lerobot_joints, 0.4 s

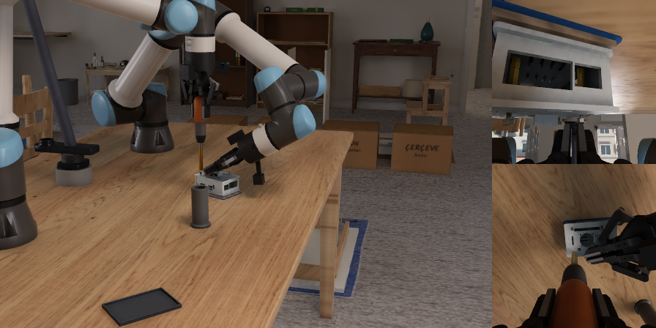R joints 38 6 102 107 90 -22, 382 2 226, -2 0 -100, 87 -49 -2, 34. L joints 27 46 70 59 69 13, 421 -16 75, -86 4 -51, -5 -100 0, 4. Camera 910 -1527 524, -25 93 -27, 97 26 0
{"right_j1.pos": 37.9, "right_j2.pos": 5.6, "right_j3.pos": 102.0, "right_j4.pos": 107.2, "right_j5.pos": 89.7, "right_j6.pos": -22.5, "right_grip.pos": 40, "left_j1.pos": 27.4, "left_j2.pos": 46.3, "left_j3.pos": 70.2, "left_j4.pos": 58.9, "left_j5.pos": 68.7, "left_j6.pos": 13.1, "left_grip.pos": 5}

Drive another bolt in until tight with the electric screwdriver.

{"right_j1.pos": 37.9, "right_j2.pos": 5.8, "right_j3.pos": 102.6, "right_j4.pos": 108.1, "right_j5.pos": 89.7, "right_j6.pos": -22.5, "right_grip.pos": 0, "left_j1.pos": 27.4, "left_j2.pos": 46.3, "left_j3.pos": 70.2, "left_j4.pos": 58.9, "left_j5.pos": 68.7, "left_j6.pos": 13.2, "left_grip.pos": 8}
